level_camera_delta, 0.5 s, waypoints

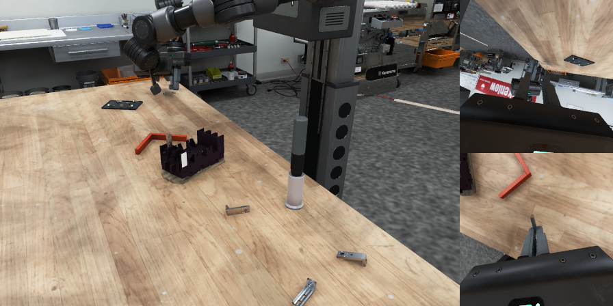R -203 399 1358, -5 94 -33, -87 12 48, 4. L -224 332 1233, 10 55 83, -100 6 8, 24. Base. Camera 540, 0 44 90, 100 1 0

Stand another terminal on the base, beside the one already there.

R485464471487459520496 L498506542511504507500
